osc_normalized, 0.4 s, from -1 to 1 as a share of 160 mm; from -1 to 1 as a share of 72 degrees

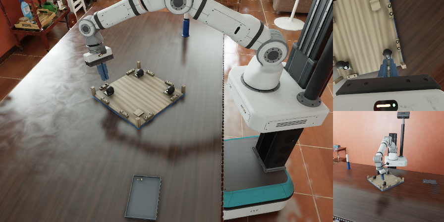R 719 -147 99, -11 20 -97, 88 48 -1, 6. Base. Camera 612 829 776, -13 -72 -68, -99 17 0

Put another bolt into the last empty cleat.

[0.059, -0.301, -0.151, 0.089, 0.047, -0.057, 0.93, 0.000, 0.000, 0.000]
